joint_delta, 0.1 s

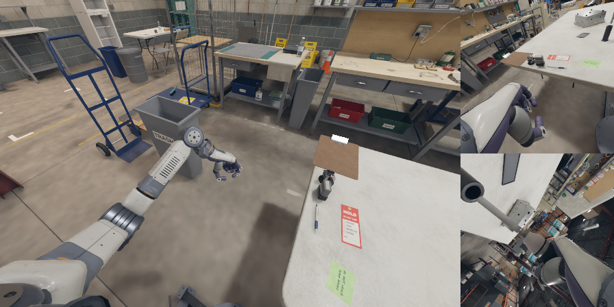R joints -39 19 50 128 -39 -84 -21, 79 -682 1039, -78 -63 -6, 63 -77 -12, 0, tips 16 41 123, 17 49 125, 6 41 75, -10 40 73, -22 38 70. L joints 37 21 -28 89 71 -88 -18, 527 76 941, -32 -18 -93, -50 87 0, 12, tips 17 -28 106, 17 -66 108, 6 -44 74, -10 -40 66, -22 -39 60. Torso joints 753. Base. Camera 131 12 1469, 71 11 -70, 15 -99 0

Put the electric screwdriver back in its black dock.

R503488488479485520525500t507532483i507469481m500500497r500501493l501501489 L500500500500501500499501t500500501i500500500m500500500r500500499l500499500 B500500500
